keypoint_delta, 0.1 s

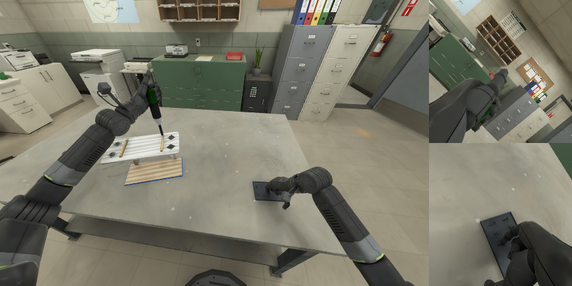R 263 590 311, 10 98 -17, -50 20 84, 47, tips 15 5 123, 15 89 124, 7 43 74, -10 40 66, -22 39 59. L -191 201 559, 90 -7 43, 43 15 -89, 0, tips 65 -95 80, 22 -42 78, 5 -40 77, -11 -36 76, -29 -45 76. Base. Head 7 38. Camera 1377, 0 65 76, 100 1 0

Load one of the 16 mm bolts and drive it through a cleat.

R504499501499500500499500500t500500500i500500500m500500500r500500500l500500500 L500509502502497496498497504t499499500i501499495m500498495r500499496l500500499 B500500500
